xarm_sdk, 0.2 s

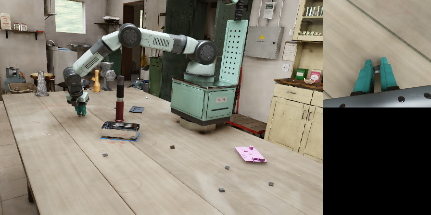R 494 -361 28, -30 -33 -89, -74 67 0, 17. Camera 884 850 420, -58 -77 -27, -81 58 8
arm.set_servo_cartesian([494.1, -361.1, 27.5, 180.0, -26.5, -132.0])
arm.set_gripper_position(154)

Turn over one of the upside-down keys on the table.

arm.set_servo_cartesian([491.3, -364.8, 28.6, 180.0, -10.0, -132.0])
arm.set_gripper_position(118)
